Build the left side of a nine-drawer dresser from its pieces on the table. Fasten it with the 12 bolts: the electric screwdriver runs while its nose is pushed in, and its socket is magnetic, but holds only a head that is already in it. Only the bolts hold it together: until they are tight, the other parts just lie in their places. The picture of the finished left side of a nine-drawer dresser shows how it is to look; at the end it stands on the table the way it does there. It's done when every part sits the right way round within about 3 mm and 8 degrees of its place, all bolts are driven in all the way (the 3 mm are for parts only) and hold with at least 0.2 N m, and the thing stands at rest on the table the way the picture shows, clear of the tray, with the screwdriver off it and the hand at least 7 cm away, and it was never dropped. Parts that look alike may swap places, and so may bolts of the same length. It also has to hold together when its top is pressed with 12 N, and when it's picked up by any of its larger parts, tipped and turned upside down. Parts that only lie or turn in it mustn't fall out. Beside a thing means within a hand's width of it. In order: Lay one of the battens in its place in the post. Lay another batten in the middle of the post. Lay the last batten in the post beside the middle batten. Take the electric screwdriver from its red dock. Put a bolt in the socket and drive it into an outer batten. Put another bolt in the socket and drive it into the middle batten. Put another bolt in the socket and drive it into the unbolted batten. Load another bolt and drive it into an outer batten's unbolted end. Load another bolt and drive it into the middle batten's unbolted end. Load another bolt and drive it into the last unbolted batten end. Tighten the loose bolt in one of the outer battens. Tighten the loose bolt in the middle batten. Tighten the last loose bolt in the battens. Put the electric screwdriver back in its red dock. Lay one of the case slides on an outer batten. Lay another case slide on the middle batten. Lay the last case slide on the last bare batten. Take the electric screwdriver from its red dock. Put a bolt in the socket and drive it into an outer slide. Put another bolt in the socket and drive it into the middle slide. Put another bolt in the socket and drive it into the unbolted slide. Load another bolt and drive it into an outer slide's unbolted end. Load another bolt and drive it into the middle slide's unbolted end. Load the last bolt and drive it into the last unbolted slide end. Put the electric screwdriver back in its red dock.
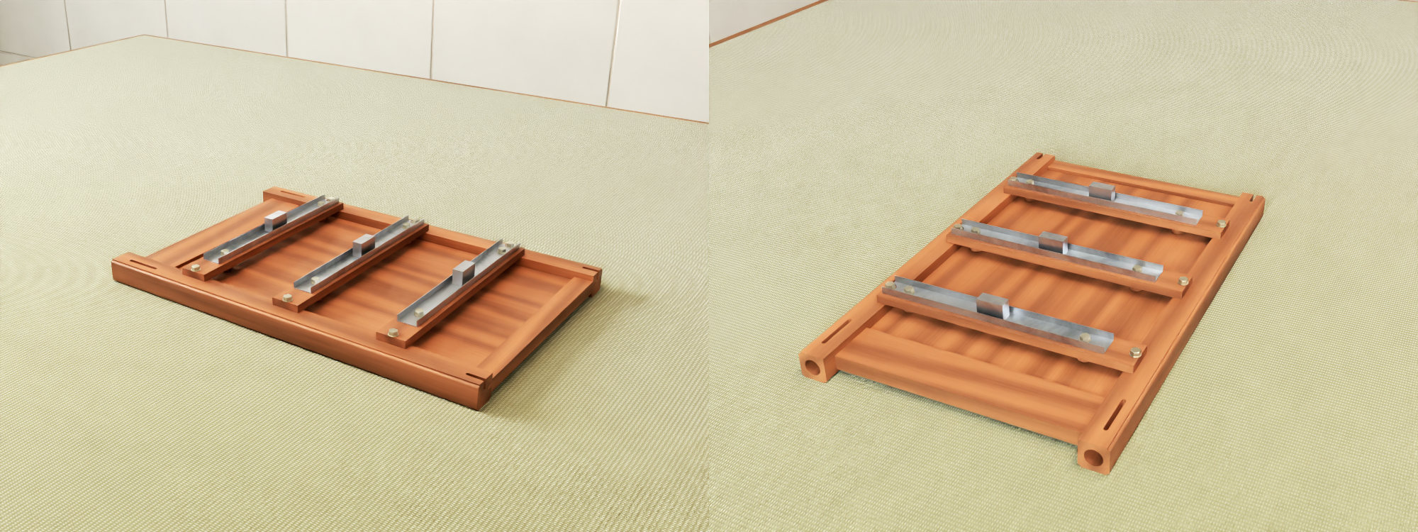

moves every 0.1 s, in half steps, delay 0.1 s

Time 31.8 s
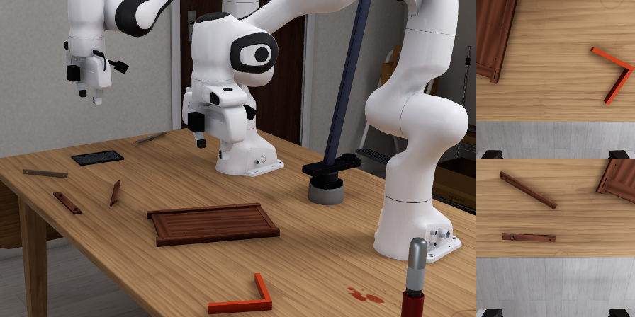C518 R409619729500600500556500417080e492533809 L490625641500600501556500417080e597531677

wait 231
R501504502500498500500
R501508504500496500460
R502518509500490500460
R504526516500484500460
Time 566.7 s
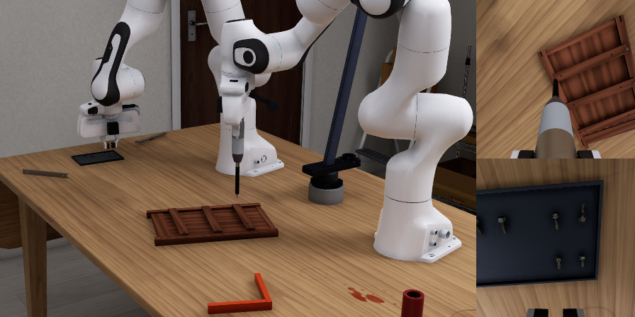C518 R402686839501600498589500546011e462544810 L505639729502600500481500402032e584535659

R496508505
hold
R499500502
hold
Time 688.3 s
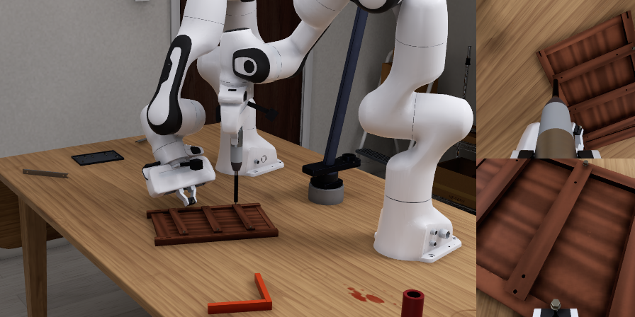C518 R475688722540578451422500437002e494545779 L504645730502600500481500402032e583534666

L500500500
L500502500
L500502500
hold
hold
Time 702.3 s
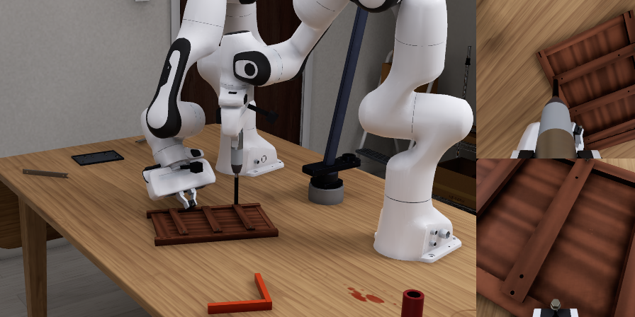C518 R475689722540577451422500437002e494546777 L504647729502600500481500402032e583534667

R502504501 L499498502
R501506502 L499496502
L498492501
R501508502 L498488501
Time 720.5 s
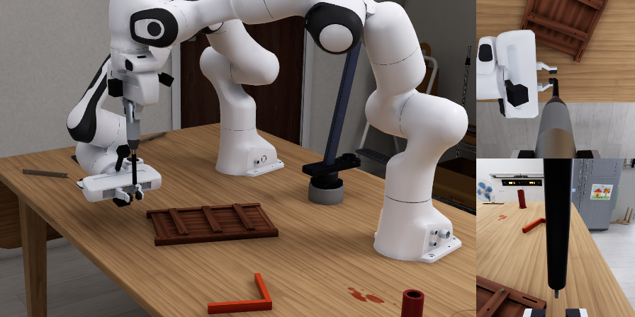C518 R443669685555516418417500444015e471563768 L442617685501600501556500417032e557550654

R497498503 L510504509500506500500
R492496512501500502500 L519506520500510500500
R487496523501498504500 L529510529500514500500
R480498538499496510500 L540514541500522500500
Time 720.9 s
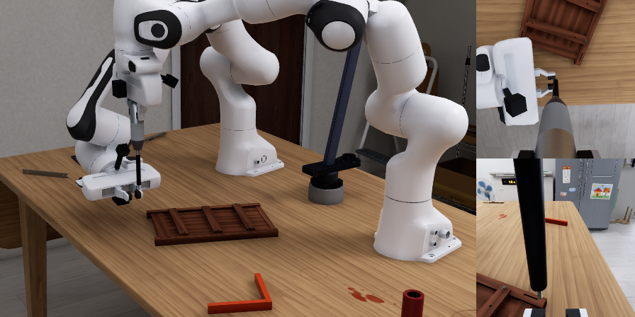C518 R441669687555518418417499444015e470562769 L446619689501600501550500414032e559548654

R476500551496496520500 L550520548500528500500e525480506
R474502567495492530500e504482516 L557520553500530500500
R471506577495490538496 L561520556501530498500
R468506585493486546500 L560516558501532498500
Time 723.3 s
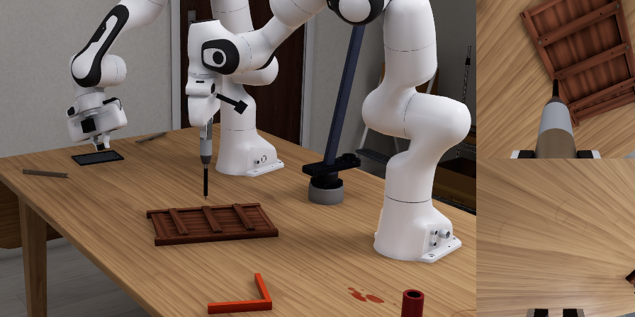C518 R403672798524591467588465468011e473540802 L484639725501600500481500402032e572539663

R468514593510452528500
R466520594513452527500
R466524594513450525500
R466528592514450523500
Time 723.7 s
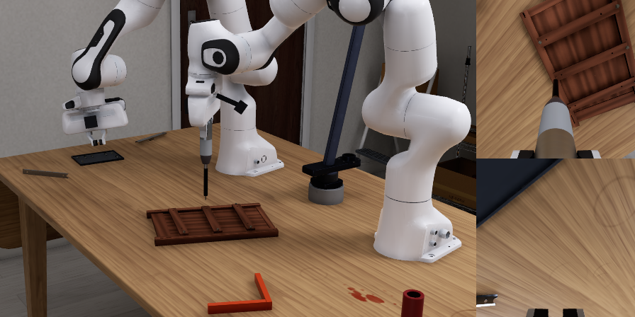C518 R396676817515597481599485502011e468543801 L484639725501600500481500402032e572539663

R468528593515450521500
R472530588515452519500e460528494
R474532580516456517500
R479532565512464514500
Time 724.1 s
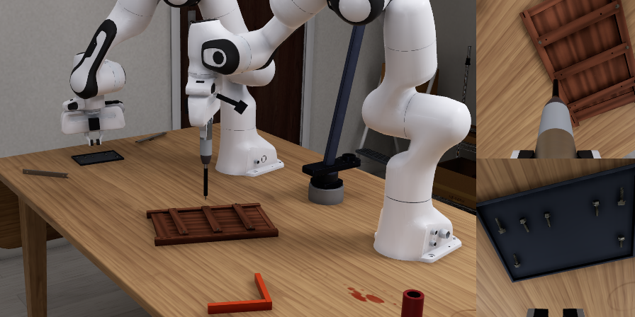C518 R390682836505600494593497536011e460549801 L484639725501600500481500402032e572539663

R481530549509474511500
R487524530508484507500
R495516515505492504500
R498508508
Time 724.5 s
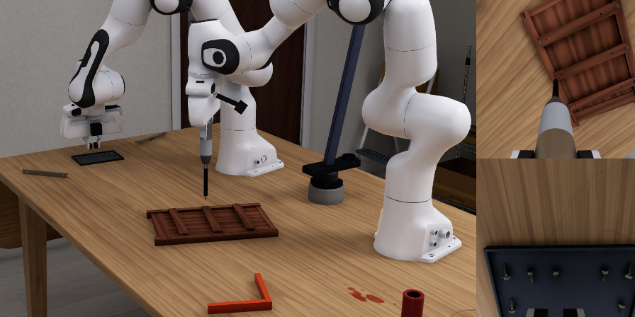C518 R388687843500600500587500549011e454552802 L484639725501600500481500402032e572539663

hold
L500498500
R500500500
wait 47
R500504500 L500502500
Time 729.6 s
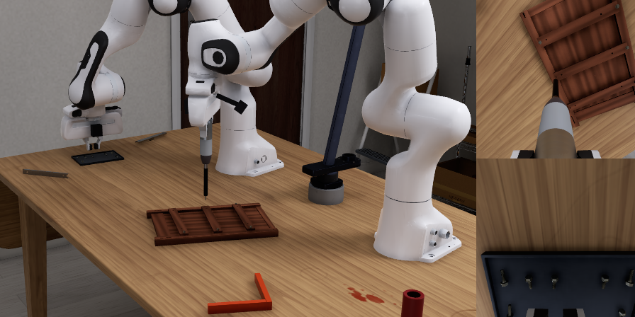C518 R387688844500600500587500549011e454553802 L484639725501600500481500402032e572539663

R501512498500498500500 L500504500
R499520498 L500508500
R499522498500498500500 L501510498
R500520500 L501512498
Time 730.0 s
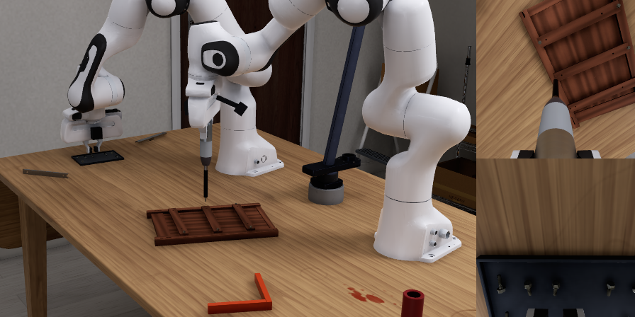C518 R387691843500600500587500550011e451555802 L484641725501600500481500402032e571539663

R500514500 L500510500e490506491
R500510500 L500506500
R500506500 L501502498
R500504500 L500502500
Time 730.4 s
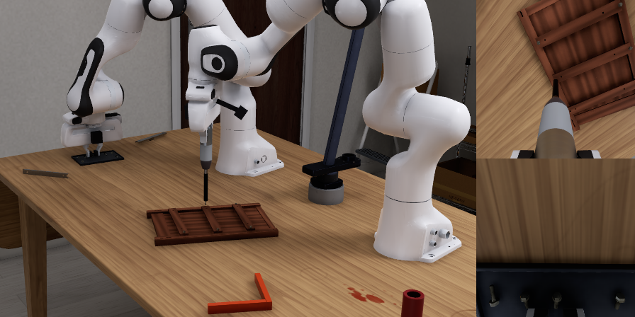C518 R387694843500600500586500550011e450557802 L484643725501600500481500402032e570540661

R500504500
hold
hold
L501498498
R502502501
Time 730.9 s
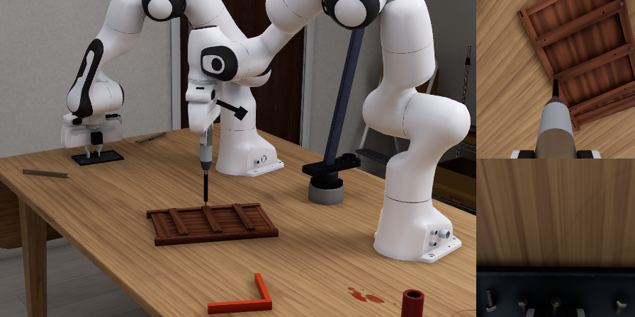C518 R387694843500600500586500550011e449557802 L484643725501600500481500402032e570540661

L500498500
hold
R500502500
hold
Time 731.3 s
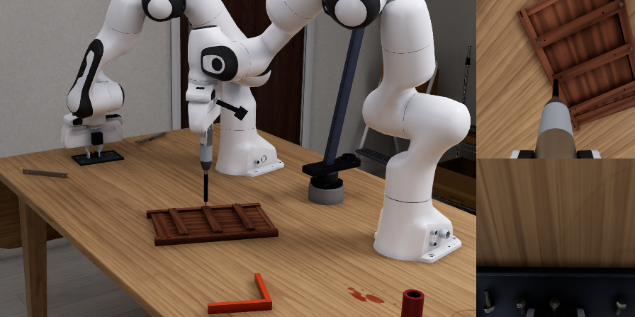C518 R388695843500600500586500550011e449557803 L484643725501600500481500402032e570540661

R500502500
R500500500500500500489
hold
hold
hold
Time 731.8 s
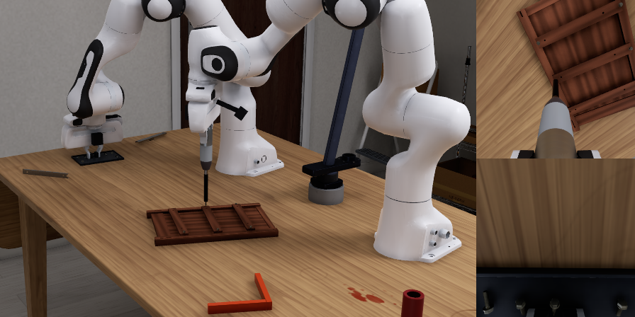C518 R388695843500600500586500550002e449557803 L484643725501600500481500402032e570540661

hold
hold
hold
hold
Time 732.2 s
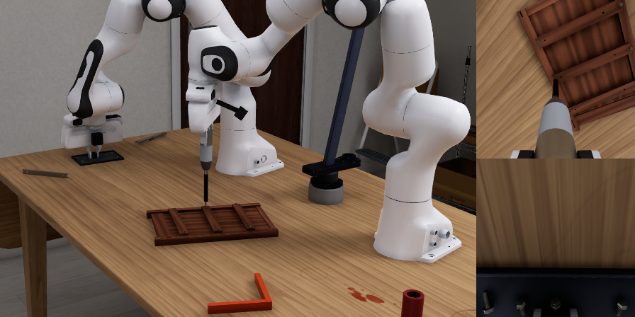C518 R388695843500600500586500550002e449557803 L484643725501600500481500402032e570540661

hold
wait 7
L499498502
hold
hold
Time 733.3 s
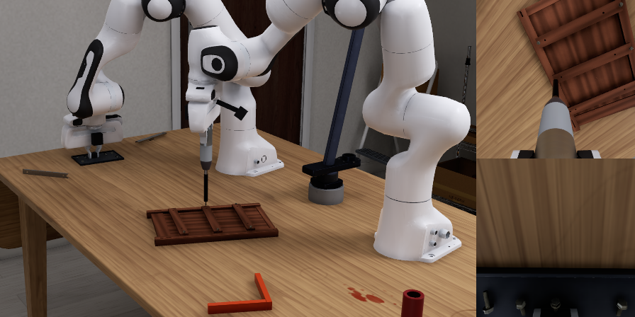C518 R388695843500600500586500550002e449557803 L484643725501600500481500402032e570540661

hold
hold
hold
hold
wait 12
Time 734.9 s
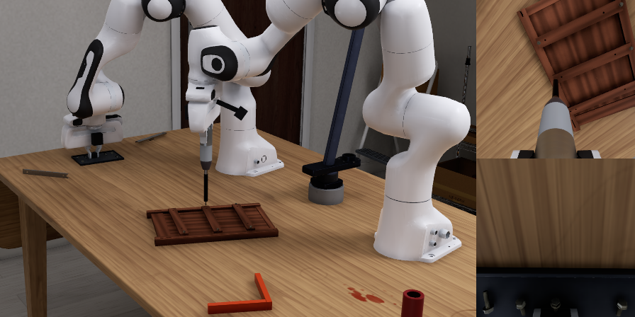C518 R388695843500600500586500550002e449557803 L484643725501600500481500402032e570540661

hold
hold
hold
hold
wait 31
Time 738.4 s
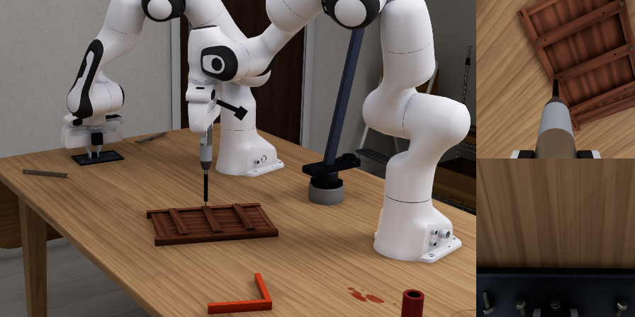C518 R388695843500600500586500550002e449557803 L484643725501600500481500402032e570540661

hold
hold
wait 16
L500500500
hold
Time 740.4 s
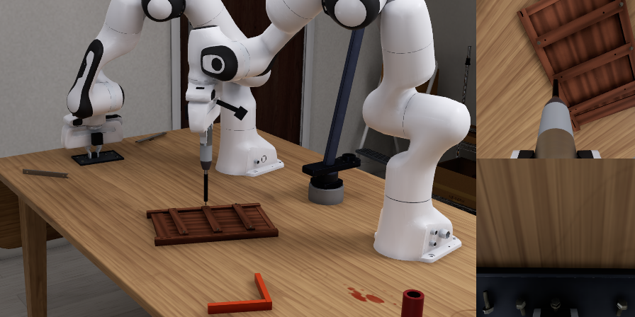C518 R388695843500600500586500550002e449557803 L484643725501600500481500402032e570540661

L500502500
L500502500
L500502500
L499502502
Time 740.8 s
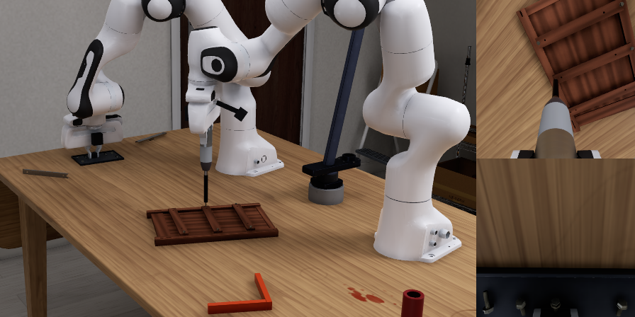C518 R388695843500600500586500550002e449557803 L484644725501600500481500402032e569540661

hold
hold
hold
hold
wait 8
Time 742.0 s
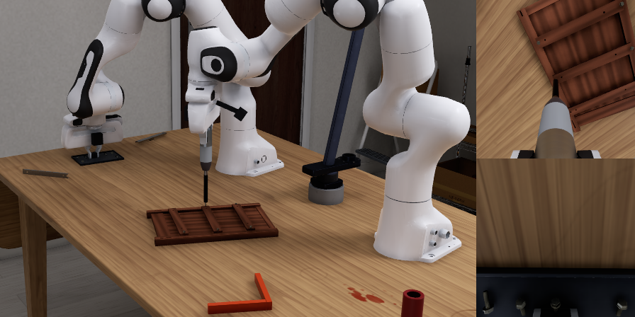C518 R388695843500600500586500550002e449557803 L484644725501600500481500402032e569541661

L500494500
L500490500
hold
L500496500
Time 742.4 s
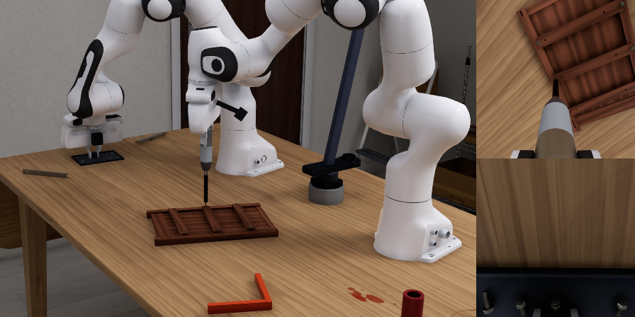C518 R388695843500600500586500550002e449557803 L484644725501600500481500402032e570540661

L498498499
hold
L498498499
hold
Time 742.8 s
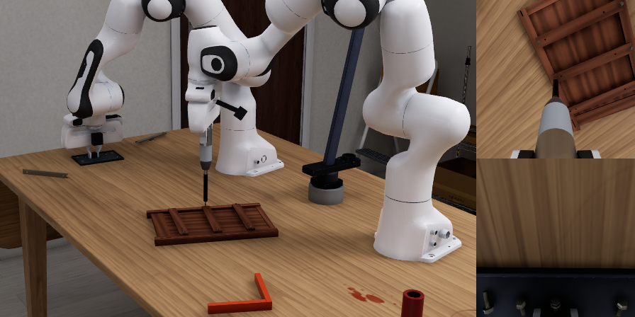C518 R388695843500600500586500550002e449557803 L484643725501600500481500402032e570540661

hold
hold
hold
hold
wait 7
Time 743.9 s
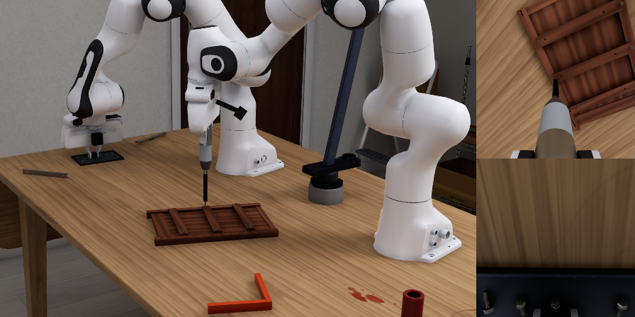C518 R388695843500600500586500550002e449557803 L484643725501600500481500402032e570540661

hold
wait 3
L501498498
hold
hold
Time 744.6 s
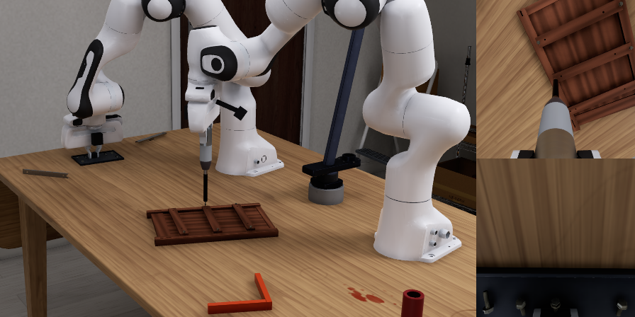C518 R388695843500600500586500550002e449557803 L484643725501600500481500402032e570540661

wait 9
L502500501
L502502501
L500502500
L498502499
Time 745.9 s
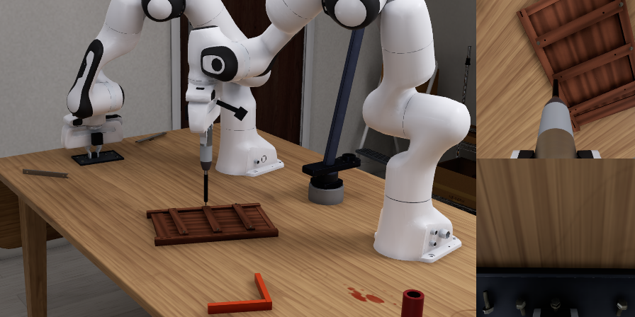C518 R388695843500600500586500550002e449557803 L484644725501600500481500402032e570540661

L500502500
hold
hold
L500502500
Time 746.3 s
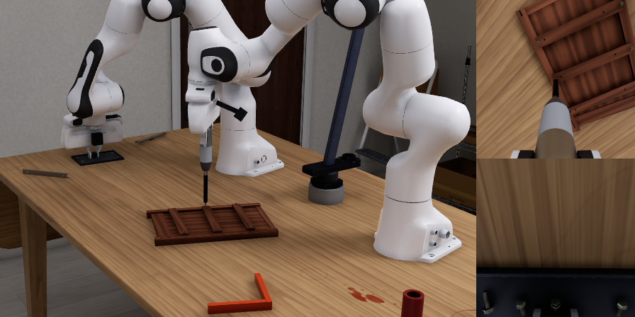C518 R388695843500600500586500550002e449557803 L484644725501600500481500402032e570540661

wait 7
L500498500
L502494501
hold
L500494500
L498496499
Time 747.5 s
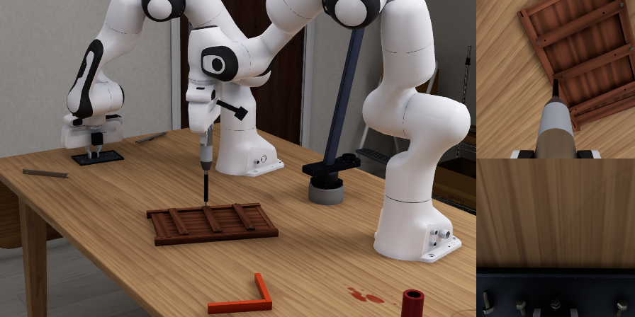C518 R388695843500600500586500550002e449557803 L484643725501600500481500402032e570540662

hold
L499498502
L499498502
hold
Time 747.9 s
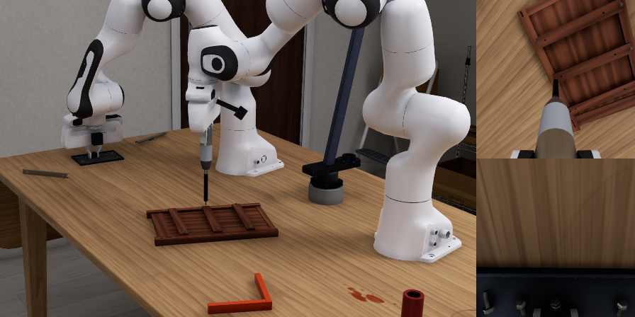C518 R388695843500600500586500550002e449557803 L484643725501600500481500402032e570540662

hold
hold
hold
hold
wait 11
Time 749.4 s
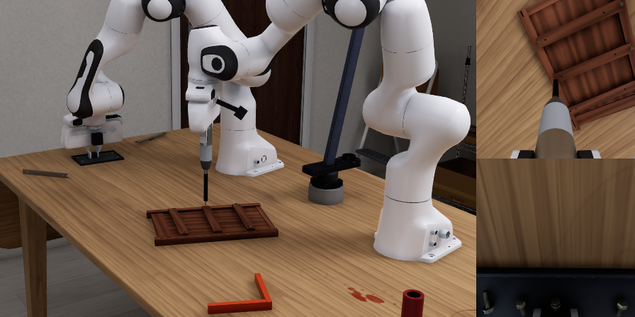C518 R388695843500600500586500550002e449557803 L484643725501600500481500402032e570540662

hold
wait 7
L498500499
hold
L498498499
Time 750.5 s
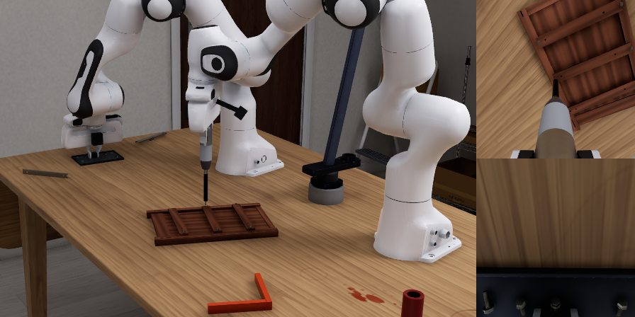C518 R388695843500600500586500550002e449557803 L484643725501600500481500402032e570540661

hold
hold
hold
hold
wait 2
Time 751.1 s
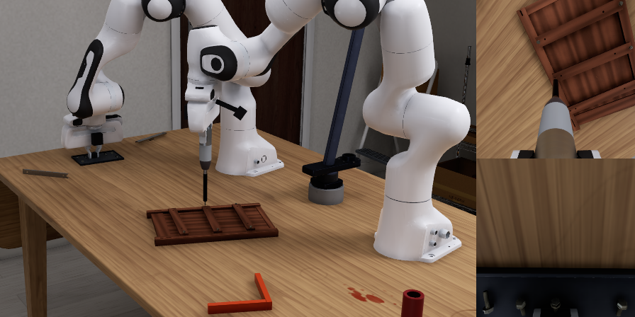C518 R388695843500600500586500550002e449557803 L484643725501600500481500402032e570540661

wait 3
L500500500
hold
L500502500
L500502500
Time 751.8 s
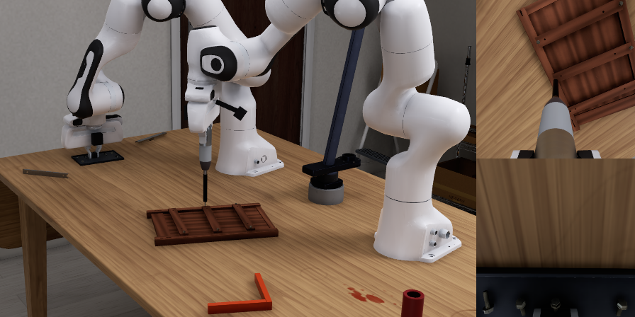C518 R388695843500600500586500550002e449557803 L484644725501600500481500402032e569540661

L502502501
L502500501
hold
hold
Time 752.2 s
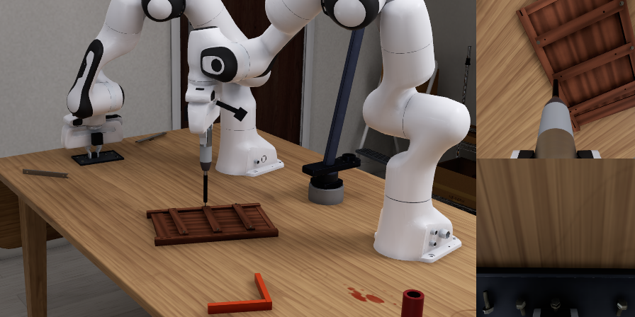C518 R388695843500600500586500550002e449557803 L484644725501600500481500402032e570540661

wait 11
L500496500
L500492500
hold
hold
hold
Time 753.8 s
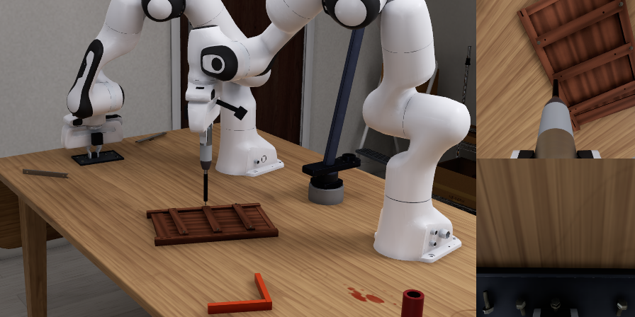C518 R388695843500600500586500550002e449557803 L484643725501600500481500402032e570540662

L499498502
hold
hold
hold
hold
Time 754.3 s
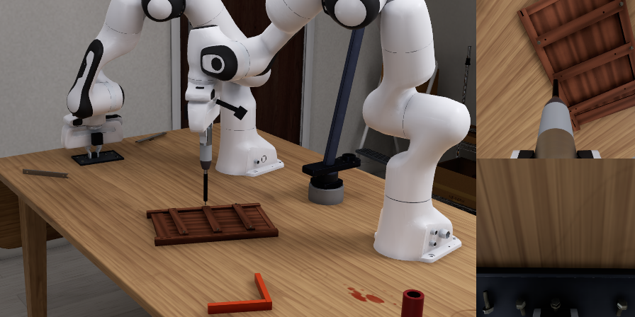C518 R388695843500600500586500550002e449557803 L484643725501600500481500402032e570540662

hold
hold
hold
hold
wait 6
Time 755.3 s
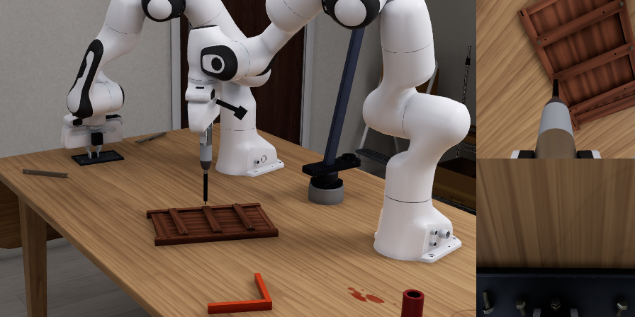C518 R388695843500600500586500550002e449557803 L484643725501600500481500402032e570540662

hold
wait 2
L502500501
L502502501
L500502500
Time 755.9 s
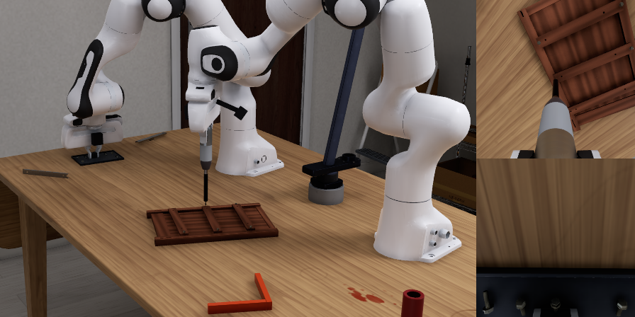C518 R388695843500600500586500550002e449557803 L484644725501600500481500402032e570540662

L500502500
L500502500
L500502500
hold
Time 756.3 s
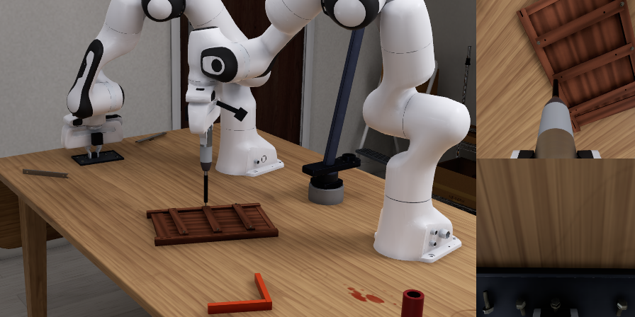C518 R388695843500600500586500550002e449557803 L484644725501600500481500402032e569540662

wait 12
L498498499
hold
hold
L500500500
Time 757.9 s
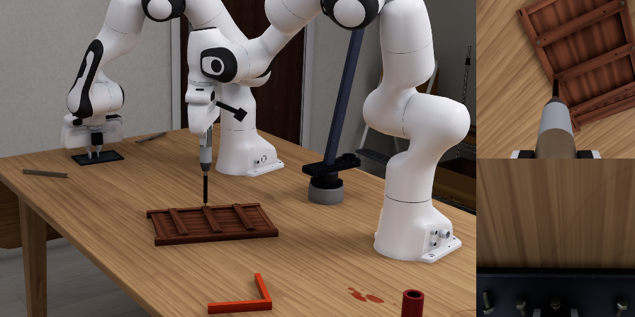C518 R388695843500600500586500550002e449557803 L484644725501600500481500402032e569541661

L500502500
L499504502
hold
L500502500
L500504500
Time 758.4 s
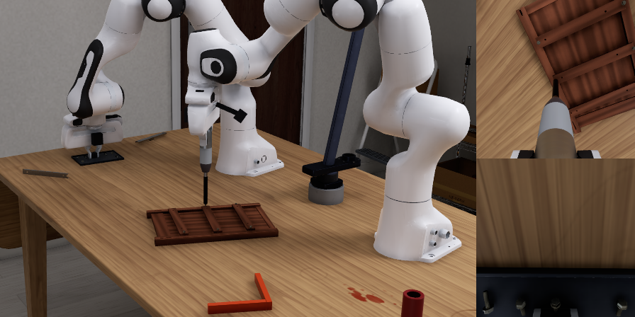C518 R388695843500600500586500550002e449557803 L484645725501600500481500402032e569541661

hold
hold
hold
hold
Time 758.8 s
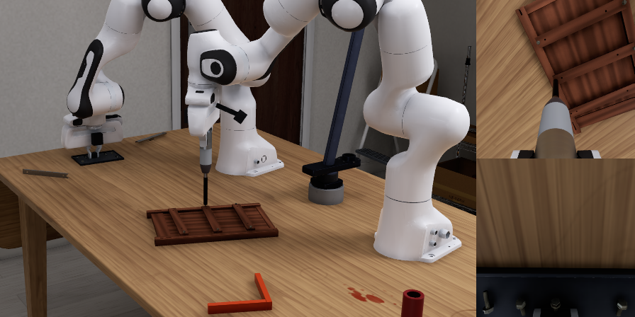C518 R388695843500600500586500550002e449557803 L484646725501600500481500402032e568541661

hold
hold
hold
hold
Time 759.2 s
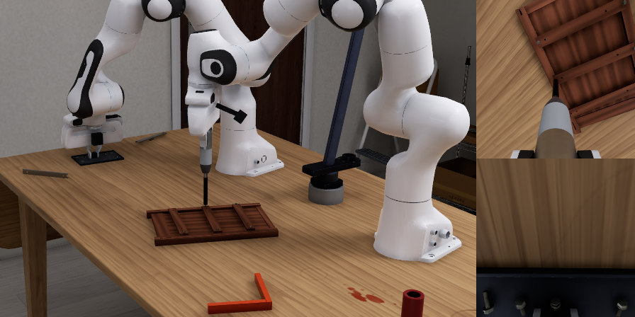C518 R388695843500600500586500550002e449557803 L484646725501600500481500402032e568541661

hold
hold
hold
L498502499
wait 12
L501500498
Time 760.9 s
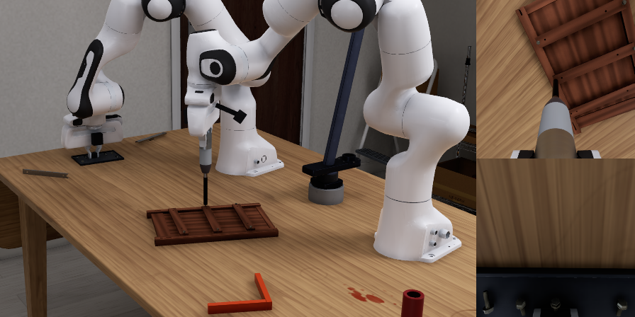C518 R388695843500600500586500550002e449557803 L484646725502600500481500402032e568541661

hold
hold
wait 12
L502502499
L502504499
